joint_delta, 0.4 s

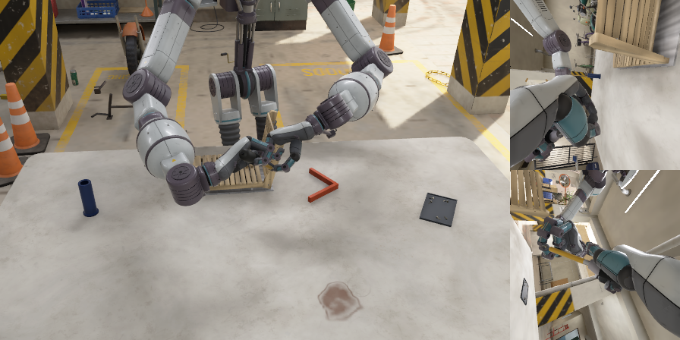R joints 48 38 -31 56 -30 88 36, 750 -275 272, 50 83 -23, -55 51 66, 0, tips 86 117 98, 31 59 101, 7 49 87. L joints 56 16 -62 84 96 -52 -113, 637 -231 173, 43 -60 -67, 74 66 -12, 0, tips 24 -51 133, 28 -66 135, 9 -55 84. Torso joints 561. Base. Camera 1711 -815 966, -75 37 -54, 44 90 0

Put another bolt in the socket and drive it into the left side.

R500502499503499497502500t498501501i500500496m501502494 L502499499500498500503500t500496498i500502499m500500500 B500500500
